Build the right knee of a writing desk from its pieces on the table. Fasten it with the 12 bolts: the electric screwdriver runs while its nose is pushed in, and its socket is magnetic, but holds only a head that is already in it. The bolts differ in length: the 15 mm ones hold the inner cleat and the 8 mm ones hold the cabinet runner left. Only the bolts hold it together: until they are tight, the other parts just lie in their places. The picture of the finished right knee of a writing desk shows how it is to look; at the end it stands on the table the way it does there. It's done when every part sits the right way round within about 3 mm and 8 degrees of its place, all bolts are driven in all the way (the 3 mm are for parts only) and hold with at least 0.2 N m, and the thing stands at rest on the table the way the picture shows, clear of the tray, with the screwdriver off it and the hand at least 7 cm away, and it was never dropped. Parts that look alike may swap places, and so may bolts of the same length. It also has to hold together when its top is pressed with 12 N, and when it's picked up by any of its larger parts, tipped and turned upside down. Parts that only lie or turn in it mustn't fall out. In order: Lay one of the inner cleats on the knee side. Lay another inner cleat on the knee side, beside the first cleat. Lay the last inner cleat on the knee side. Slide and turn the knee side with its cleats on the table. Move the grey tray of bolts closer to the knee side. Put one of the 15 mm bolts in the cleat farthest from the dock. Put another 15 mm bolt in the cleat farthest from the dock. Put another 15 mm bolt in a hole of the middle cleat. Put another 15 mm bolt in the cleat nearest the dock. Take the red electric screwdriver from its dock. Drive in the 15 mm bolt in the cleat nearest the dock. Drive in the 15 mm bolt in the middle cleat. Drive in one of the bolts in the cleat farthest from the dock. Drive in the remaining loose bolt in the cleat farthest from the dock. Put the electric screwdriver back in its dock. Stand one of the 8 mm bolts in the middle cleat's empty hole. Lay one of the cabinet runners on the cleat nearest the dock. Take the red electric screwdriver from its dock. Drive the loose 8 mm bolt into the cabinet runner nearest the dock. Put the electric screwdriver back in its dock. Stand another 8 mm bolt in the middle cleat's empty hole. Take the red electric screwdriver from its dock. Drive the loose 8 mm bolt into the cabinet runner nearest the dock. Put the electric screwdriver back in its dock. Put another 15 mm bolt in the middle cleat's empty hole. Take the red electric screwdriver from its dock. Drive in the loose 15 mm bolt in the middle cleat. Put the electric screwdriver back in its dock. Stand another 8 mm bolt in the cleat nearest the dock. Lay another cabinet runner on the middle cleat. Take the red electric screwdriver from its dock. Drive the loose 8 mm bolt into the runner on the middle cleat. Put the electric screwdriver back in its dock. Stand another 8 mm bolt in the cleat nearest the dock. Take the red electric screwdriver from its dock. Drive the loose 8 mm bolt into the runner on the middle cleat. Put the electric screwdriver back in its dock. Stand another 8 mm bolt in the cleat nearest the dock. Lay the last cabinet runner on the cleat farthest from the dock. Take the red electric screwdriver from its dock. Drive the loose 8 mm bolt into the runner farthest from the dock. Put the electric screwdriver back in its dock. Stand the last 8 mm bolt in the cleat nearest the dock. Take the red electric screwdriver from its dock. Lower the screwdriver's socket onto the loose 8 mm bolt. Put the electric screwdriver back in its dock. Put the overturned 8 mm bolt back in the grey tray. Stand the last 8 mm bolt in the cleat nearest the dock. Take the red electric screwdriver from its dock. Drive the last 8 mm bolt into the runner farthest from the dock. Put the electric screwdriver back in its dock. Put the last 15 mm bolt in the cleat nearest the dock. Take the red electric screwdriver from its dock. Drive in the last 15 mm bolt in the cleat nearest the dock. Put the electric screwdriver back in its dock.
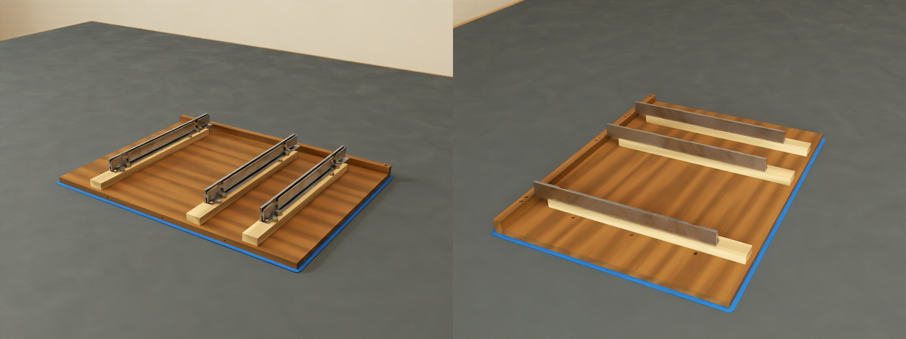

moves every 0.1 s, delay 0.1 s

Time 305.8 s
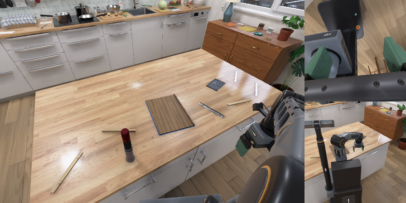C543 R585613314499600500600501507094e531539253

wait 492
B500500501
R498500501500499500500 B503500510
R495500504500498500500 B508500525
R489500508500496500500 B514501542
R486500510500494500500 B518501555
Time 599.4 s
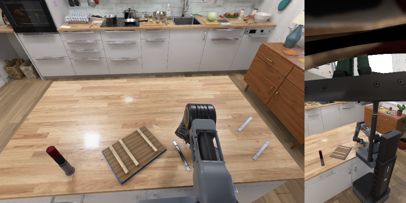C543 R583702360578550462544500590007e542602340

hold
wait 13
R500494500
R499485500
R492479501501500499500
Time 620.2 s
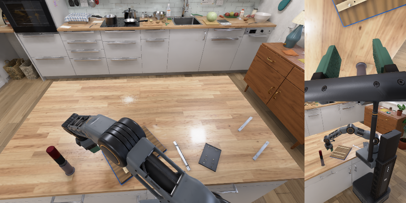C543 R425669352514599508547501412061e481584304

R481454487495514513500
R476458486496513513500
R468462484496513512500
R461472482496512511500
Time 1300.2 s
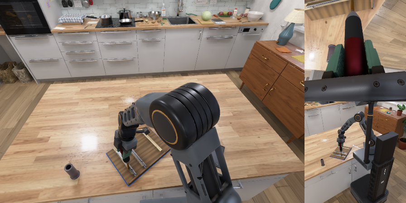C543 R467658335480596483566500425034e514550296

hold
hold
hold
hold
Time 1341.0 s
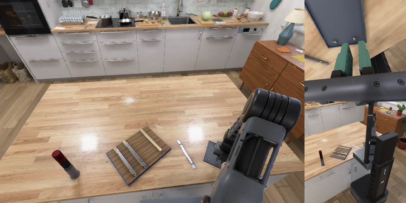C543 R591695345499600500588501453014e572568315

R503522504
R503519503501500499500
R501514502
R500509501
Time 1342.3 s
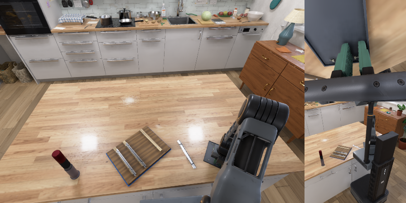C543 R592706347500600501588500453014e575577321

hold
R500500500500500500508
R500500500500500500508
hold
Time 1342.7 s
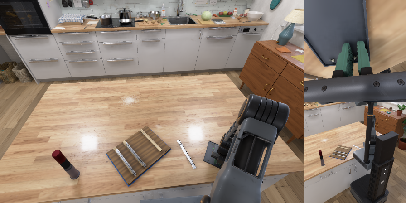C543 R592706347500600501588500453011e575577321

hold
hold
hold
R500500500500500500508
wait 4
R502500501
R503500503
R503500504
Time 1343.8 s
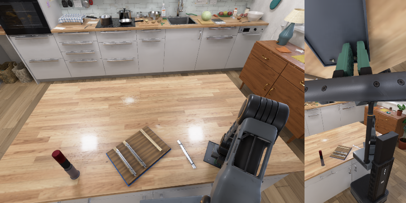C543 R593706348500600501588500453010e576577321

R502500504
hold
hold
hold
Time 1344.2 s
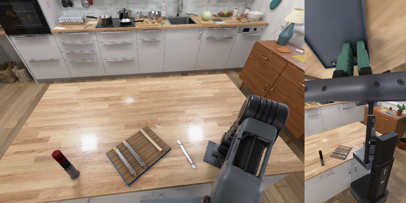C543 R593706349500600501588500453010e576578321

hold
hold
R500500500500500500514
R500500500500500500505
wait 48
R500498500
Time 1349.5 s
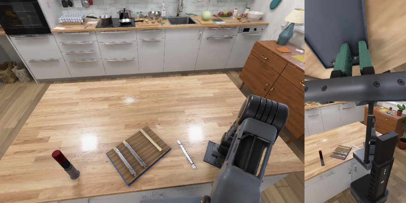C543 R593706349500600501588500453015e576578321

R499492501
R497487501499499500494
R492486502497496500500
R489489503494492499500
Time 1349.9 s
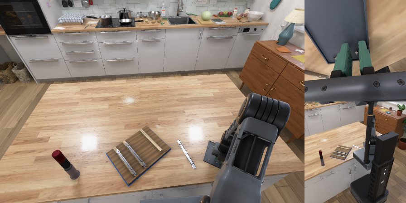C543 R593703349500600500589500454015e575576320

R490493502488486497504
R493496500482479495500
R495499499480476494500
R496500499480476494500
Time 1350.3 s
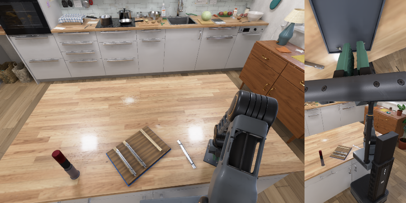C543 R589699350506598484596490474009e569575323

R496499500480476494500
R496498500479476495500
R496498500479476495500
R497498500480476494500
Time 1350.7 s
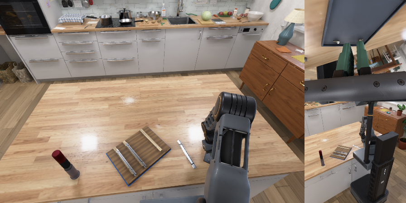C543 R587698350527586458596480521009e562581330

R497498500481476494500
R497498501480476495500
R497498502480476495500
R496498503480477494500
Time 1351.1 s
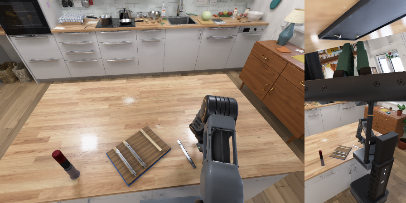C543 R586698350551569448579485559009e554588335

R495498504482478494500
R494498504484480495500
R492499504489487497500
R492500504495494499500
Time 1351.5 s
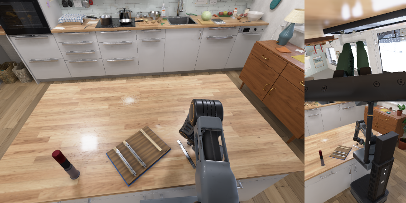C543 R583697352572551452556498583009e546595338

R495500502
hold
R500500500500500500500
hold
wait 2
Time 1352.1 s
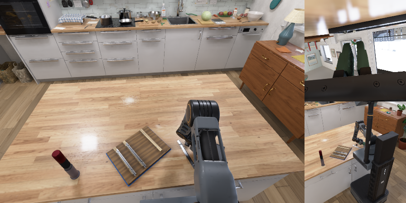C543 R581697353573550453554500584009e543596339

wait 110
R502500499
R508501495500497500500
R515503491500494500500
R521504488500492500500
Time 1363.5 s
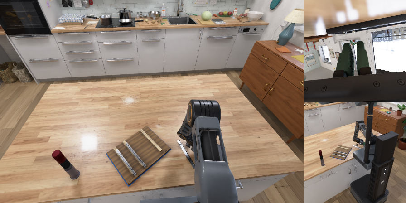C543 R583697352574550454552500585009e544595338

R522504487500492500500
R518505489500494500500
R512506492500497500500
R506507495
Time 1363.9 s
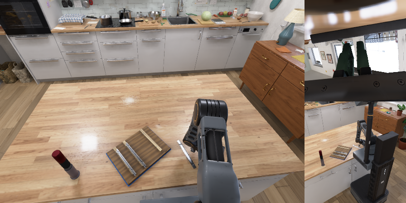C543 R592699346578550463543500590009e549594338

R503506498
hold
hold
hold
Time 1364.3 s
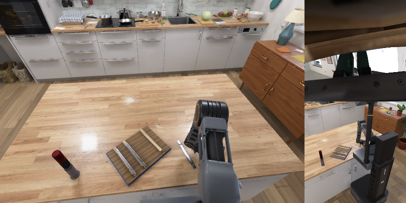C543 R593701345579550463542500591009e550596338

hold
hold
hold
R500501499
R500501499500499500490
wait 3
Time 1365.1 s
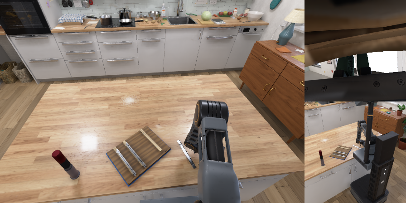C543 R593701345579550464542500591009e550596338

hold
hold
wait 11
R500498500
R500491499
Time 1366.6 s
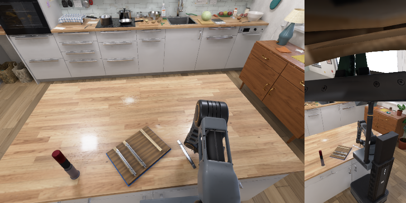C543 R593701345579550464542500591006e550596338

R498483499
R490478498501500500500
R480478497503500499500
R466486497508500499500
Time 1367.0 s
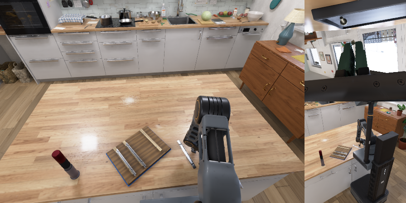C543 R590694344579550465541499591006e549590336

R455495496512501499500
R450500495516503499500
R448501495520505500500
R449501495524508501500
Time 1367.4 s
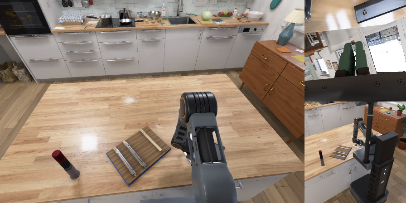C543 R571691343579555474543480588006e535583334

R450500496526511503500
R449500495528513504500
R448499494528516505500
R448499494529518506500
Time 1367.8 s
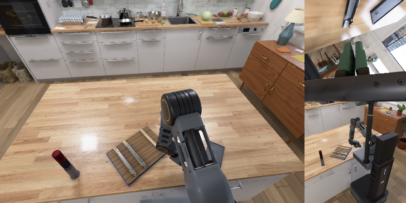C543 R549691340574566485557450565006e520577328

R451500496528519507500
R453500497526520509500
R454500497525521510500
R455501496524523511500
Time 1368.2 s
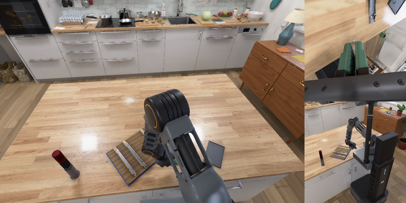C543 R528691338563577495576439522006e509572320

R454501496523523511500
R453500497521524512500
R451499496520525514500
R450499496518525515500
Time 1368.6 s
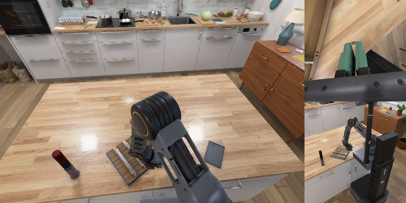C543 R508691336549587503585453475006e502569312

R447500496517524515500
R445501496515523515500
R444501495513521516500
R446501495510517515500
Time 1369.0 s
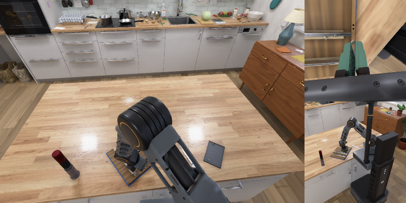C543 R485691334532594511576482438006e496567305

R452501496507513513500
R464501497504508509500
R477500498502504505500
R489500499501501502500
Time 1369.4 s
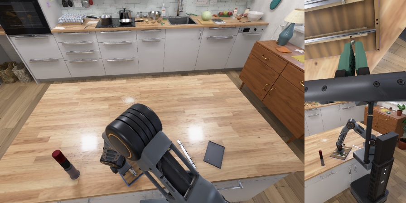C543 R467691332519597516566499425006e490568300

R497500500
hold
hold
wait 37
R500504500
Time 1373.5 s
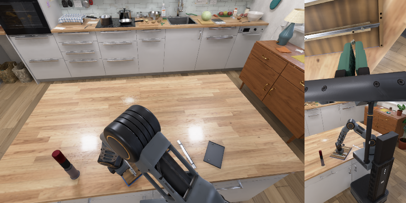C543 R465691332518597516566500425006e489569300

R500512501
R500518502
R501521503
R502518502
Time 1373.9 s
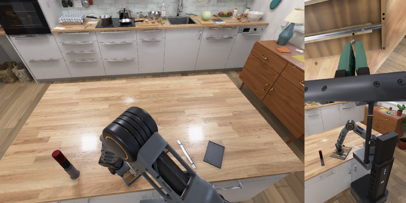C543 R465694332518597516566500425006e487572301

R502512501
R502506501
hold
R500501500
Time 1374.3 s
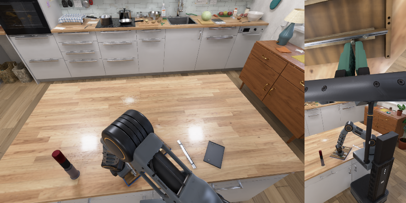C543 R466701333518597516566500425006e486576303

hold
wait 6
R499500500
R499501500
R499502499
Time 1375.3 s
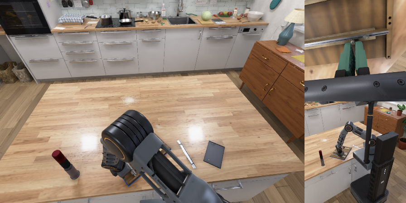C543 R465701333518597516566500425006e485577303

hold
R500502500
hold
hold
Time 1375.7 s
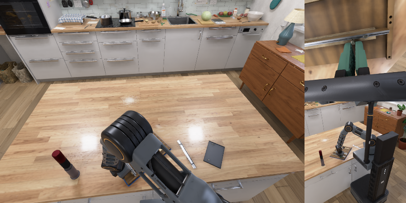C543 R465702333518597516566500425006e485577303

hold
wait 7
R500501499
R500502499
R500502499
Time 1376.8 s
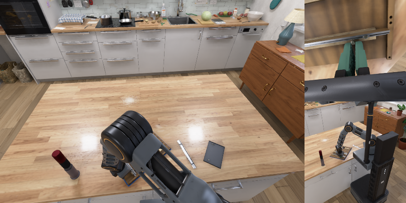C543 R465703333518597516566500425006e485578303

hold
hold
hold
hold
